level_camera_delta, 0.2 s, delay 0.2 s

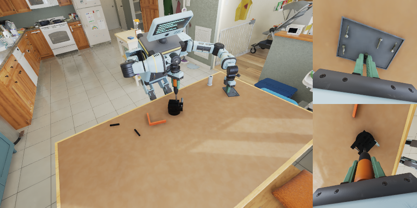R 78 617 954, 1 100 0, -70 1 72, 36. L 561 842 1145, 0 100 0, 12 0 -99, 10. Base. Camera 1617, -7 63 77, 99 11 0

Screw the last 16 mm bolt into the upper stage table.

R500504500500500500490 L500500500500500500490
